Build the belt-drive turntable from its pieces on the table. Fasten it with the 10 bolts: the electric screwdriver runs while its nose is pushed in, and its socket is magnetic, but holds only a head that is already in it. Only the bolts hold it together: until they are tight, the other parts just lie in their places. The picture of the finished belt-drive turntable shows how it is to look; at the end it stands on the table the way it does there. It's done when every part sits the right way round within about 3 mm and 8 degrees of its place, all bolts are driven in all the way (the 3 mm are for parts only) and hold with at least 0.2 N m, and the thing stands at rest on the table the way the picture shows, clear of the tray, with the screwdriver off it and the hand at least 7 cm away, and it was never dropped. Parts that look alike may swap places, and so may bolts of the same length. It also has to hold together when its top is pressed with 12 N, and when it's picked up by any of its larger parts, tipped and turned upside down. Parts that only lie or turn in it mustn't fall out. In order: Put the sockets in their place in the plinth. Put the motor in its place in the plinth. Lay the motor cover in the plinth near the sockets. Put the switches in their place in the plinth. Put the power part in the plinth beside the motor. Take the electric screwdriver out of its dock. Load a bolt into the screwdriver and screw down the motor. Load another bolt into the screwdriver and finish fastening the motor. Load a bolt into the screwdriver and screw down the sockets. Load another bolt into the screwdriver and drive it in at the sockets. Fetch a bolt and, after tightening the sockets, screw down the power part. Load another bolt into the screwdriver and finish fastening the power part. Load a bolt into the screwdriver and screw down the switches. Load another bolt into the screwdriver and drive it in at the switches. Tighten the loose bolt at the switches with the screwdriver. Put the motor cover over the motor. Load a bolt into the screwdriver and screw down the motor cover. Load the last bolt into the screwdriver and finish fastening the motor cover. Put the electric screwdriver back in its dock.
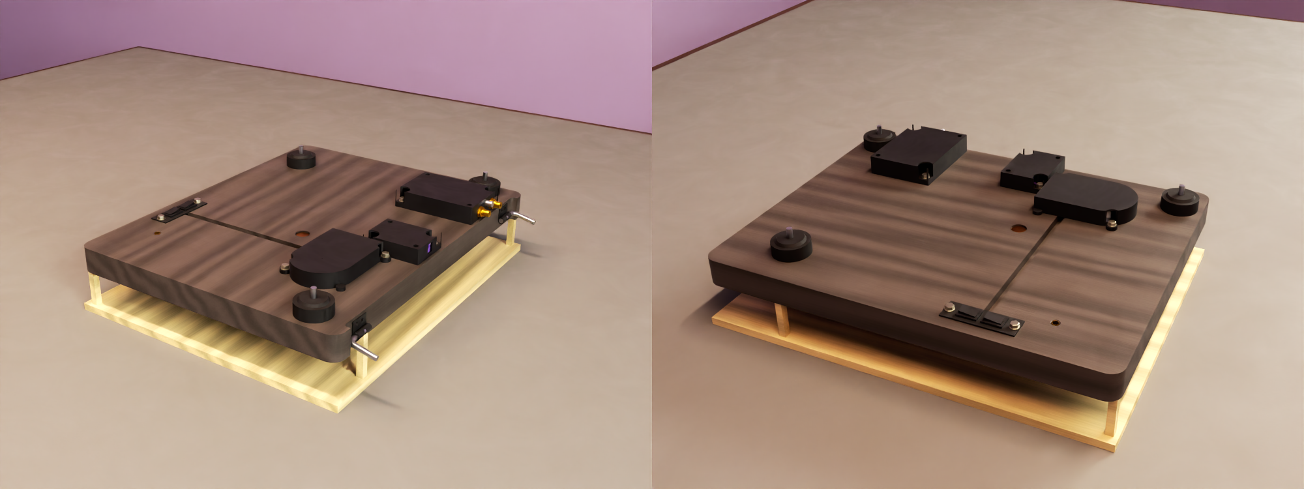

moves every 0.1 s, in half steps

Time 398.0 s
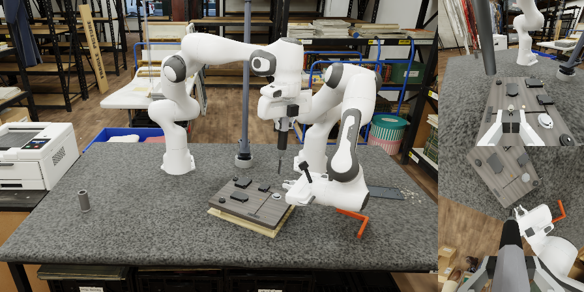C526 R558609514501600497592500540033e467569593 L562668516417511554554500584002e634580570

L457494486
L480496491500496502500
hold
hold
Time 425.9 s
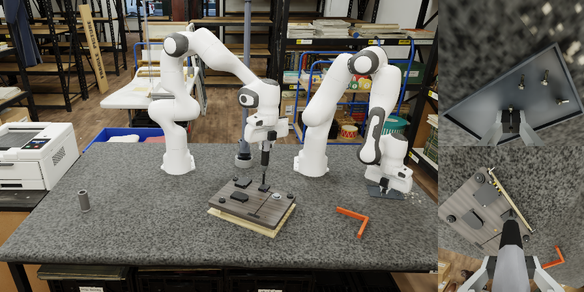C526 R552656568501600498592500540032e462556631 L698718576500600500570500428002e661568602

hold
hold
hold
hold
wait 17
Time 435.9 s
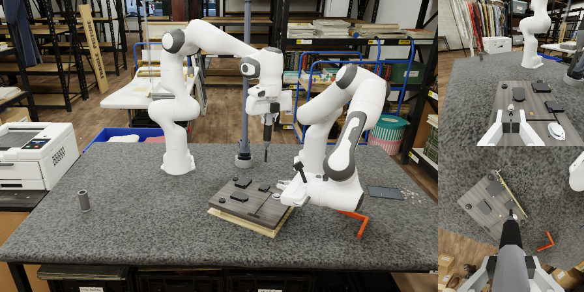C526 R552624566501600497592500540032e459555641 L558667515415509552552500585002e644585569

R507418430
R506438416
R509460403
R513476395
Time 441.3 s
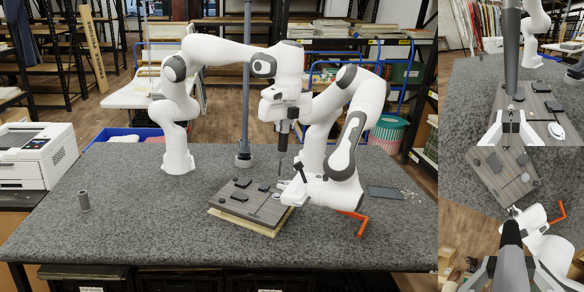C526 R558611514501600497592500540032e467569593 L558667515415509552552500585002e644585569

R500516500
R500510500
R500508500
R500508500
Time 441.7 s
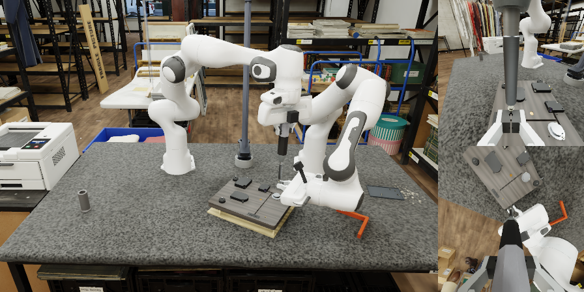C526 R558614514501600497592500540032e466569593 L558667515415509552552500585002e644585569

R500508502
R500504502
R502504500
R500508500
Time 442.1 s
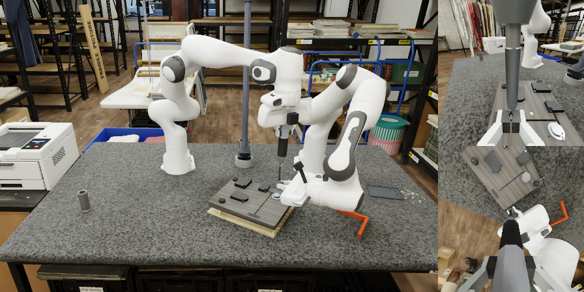C526 R559616514501600497592500540032e466569593 L558667515415509552552500585002e644585569

R498512500
R498512500 L500496500
R498516498
R498516498
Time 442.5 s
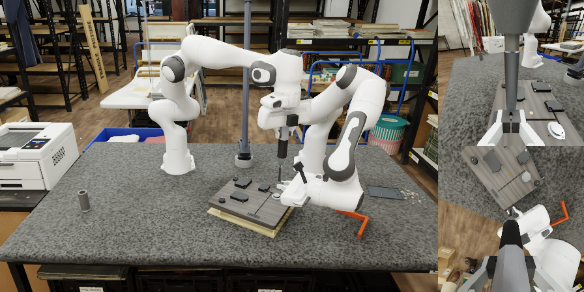C526 R559618515501600497592500540032e466569593 L558668515415510552552500585002e644585569

R500516500 L500496500
hold
R500510500
R500506500 L500496500500500500504
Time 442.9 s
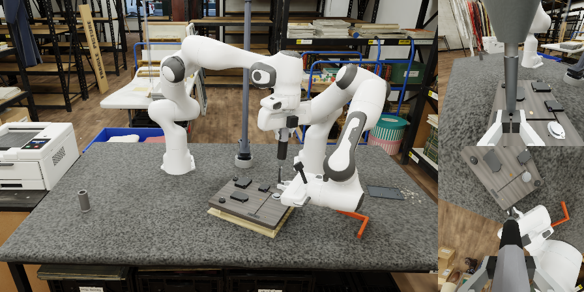C526 R559619514501600497592500540032e466569593 L558668515415510552552500585003e644585569

R500502500
R500494498 L498496500500500500504
R500494498
L500496500
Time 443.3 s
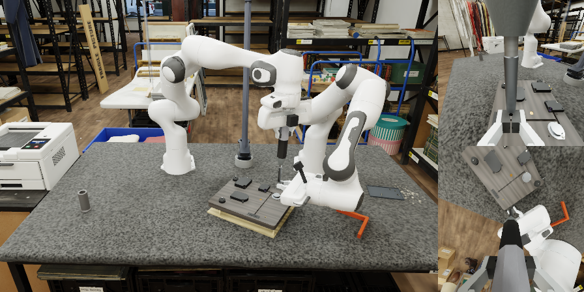C526 R558618514500600498592501540032e466569592 L558667515415510552552500585002e643585569

R500502500
hold
hold
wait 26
L500500500500500500514
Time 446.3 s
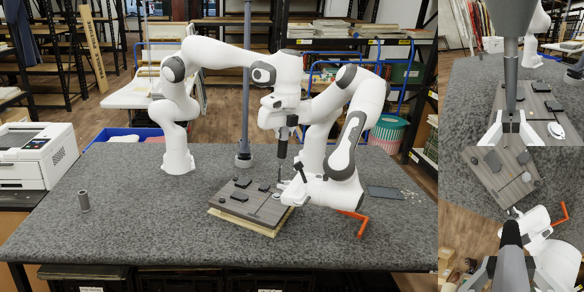C526 R558618514501600498592500540032e466569592 L558667515415510552552500585002e644585569

L500500500500500500511
hold
hold
hold
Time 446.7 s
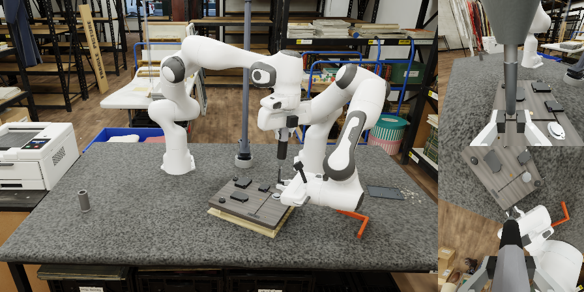C526 R558618514501600498592500540032e466569592 L558667515415510552552500585013e643584569

hold
R500494500
R500480500
R498466506 L504500500
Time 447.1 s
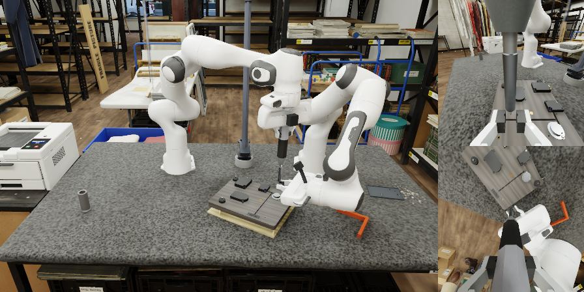C526 R558616514501600497592500540032e466569592 L558667515415510552552500585013e644585569

R494468536 L522500493
R491482570 L543500488
R490500593 L572502493496500494500
R489514597 L592506504494502490500
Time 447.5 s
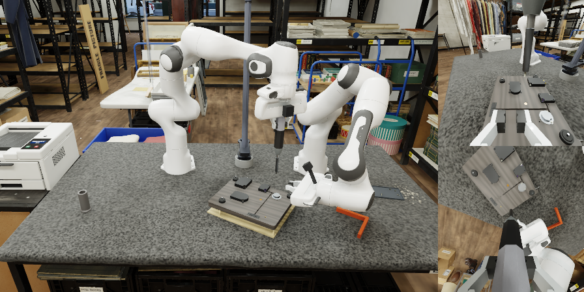C526 R557614529501600497592500540032e463562604 L569668514415513552552500585013e646584570

R488522593 L603512515489504484500e520472533
R488528591 L601520523487506479500
R488538587 L599520529483506475500
R488550581 L602520531483506473500
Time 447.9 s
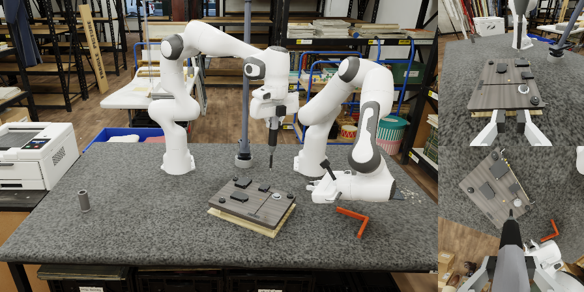C526 R554622548501600497592500540032e461556623 L590671519420530552555501584013e648577578

R491566564 L603522529483508473500
R496578546 L603524529483508475500
R499586524 L604524531483506475500
R500580508 L602520531483506475500
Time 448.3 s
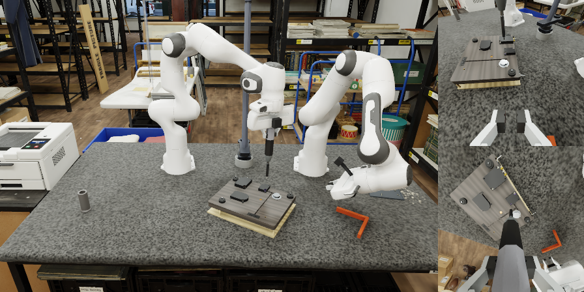C526 R553639556501600497592500540032e461556629 L612676525429550550558501581013e647570586

R498562502 L601520529483508473500
R498538502 L603522529481508473500
R500516500 L603522529481506475500
L601524529481506475500
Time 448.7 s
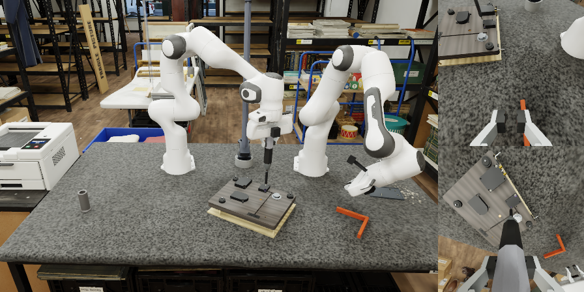C526 R553646556501600497592500540032e461556625 L633680531442568545561501579013e645565594

L603526527481506475500
L605526525481508475500
L607524527481506475500
L601524529481506475500
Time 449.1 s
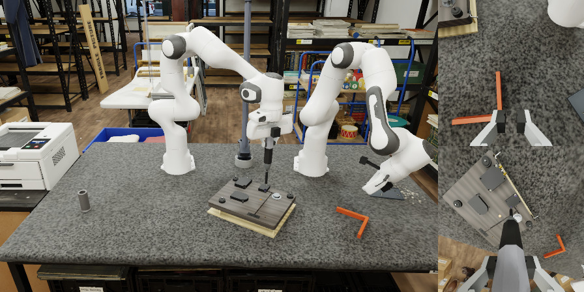C526 R553646556501600497592500540032e461556625 L655685537456582537565501576013e644562599

L600524531479506475500
L598526535479506475500
L598526541479506475500
L596526550479506475500
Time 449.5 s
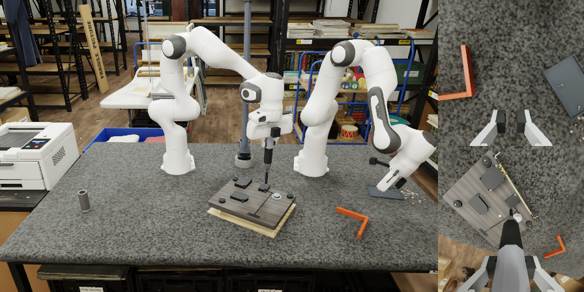C526 R553646556501600497592500540032e461556625 L676691545472593525568501573013e644560604

L593524554479506475500
L589526558479506477500
L585526562479506477500
L583526566479504477500
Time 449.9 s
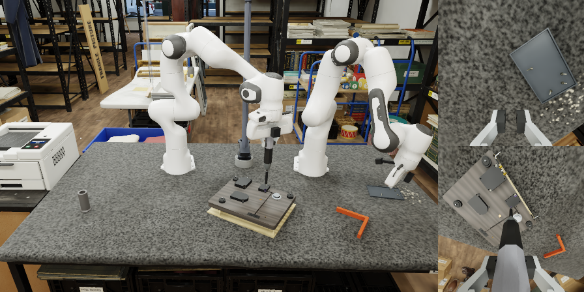C526 R553646556501600497592500540032e461556625 L694696557488599512571501570013e646559609

L579530566479504477500
L573538565481504481500e543510512
L557548555487504487500
L540554542492502492500
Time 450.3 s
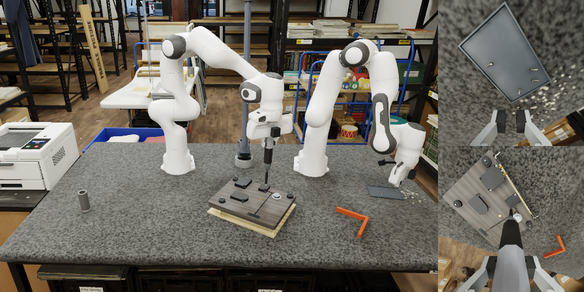C526 R553646556501600497592500540032e461556625 L708704569499600501574500568013e653561611

L521552525
L509544512
L502524502500500498500
L500510500
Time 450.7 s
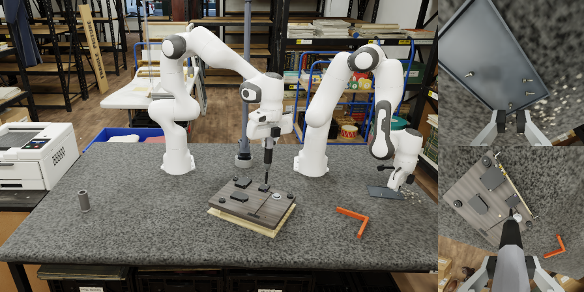C526 R553646556501600497592500540032e461556625 L710711572500600500573500568013e662566609

hold
hold
hold
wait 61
R500502500 L500502500500500500503
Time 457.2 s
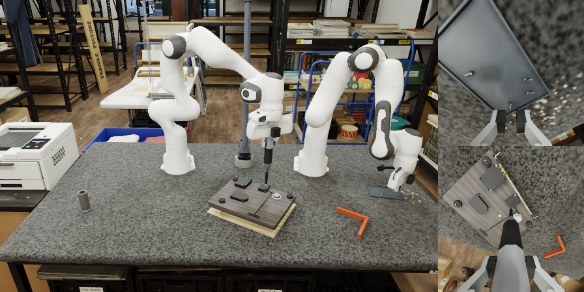C526 R553646556501600497592500540032e461556625 L710711572500600500573500568013e662566608

R500508502 L500508500500504500500
R500516502 L500514500500506500500
R502516500 L500516500500506500495
R500514498 L502516498500504500500
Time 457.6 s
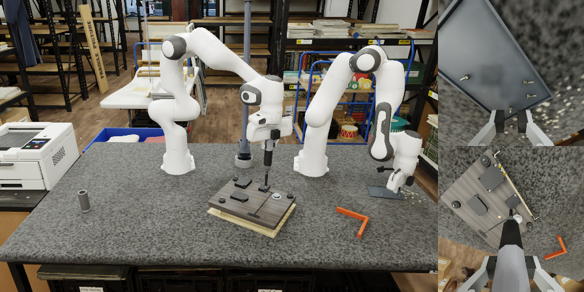C526 R553649556501600497592500540032e462556623 L710714572500600500576500565016e664567607

R500510498 L500516498
R500508498 L498516500
R500508500 L498512500
R500506502 L500510500
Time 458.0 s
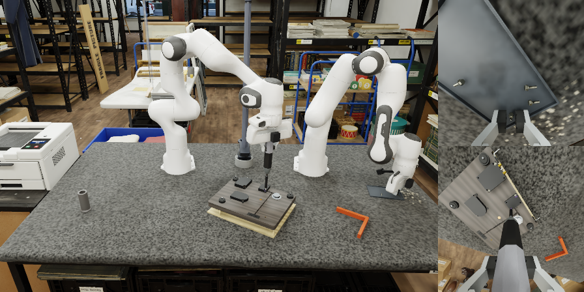C526 R553652556501600497592500540032e462557621 L710717572500600500576500565011e666569606

R498506500 L502508498
R498504500
R500504500 L500502500
R500502500
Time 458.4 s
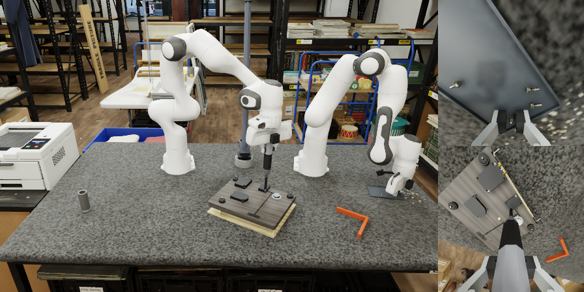C526 R553653556501600497592500540032e462557621 L710718571500600500576500565011e667570605

L498502502
R500498498
hold
hold
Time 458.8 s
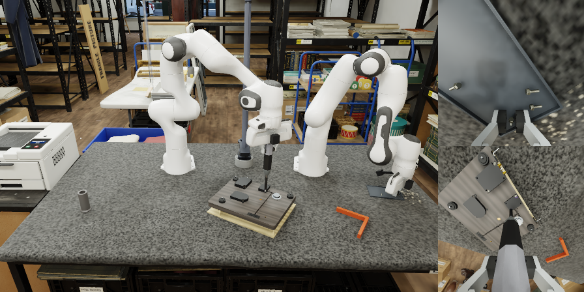C526 R553654556501600498592500540032e462557620 L710718572500600500576500565011e667570605

R500498500
L500500500500500500497
R500500502
hold
R500500502 L500500500500500500497
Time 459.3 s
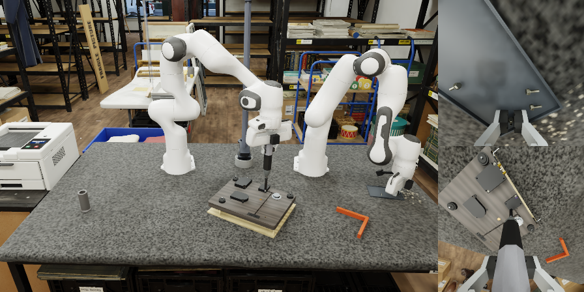C526 R553654556501600498592500540032e462557620 L710718572500600500576500565007e667570605

hold
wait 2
R500498500
R500500500 L500498500
L500490500500498500500
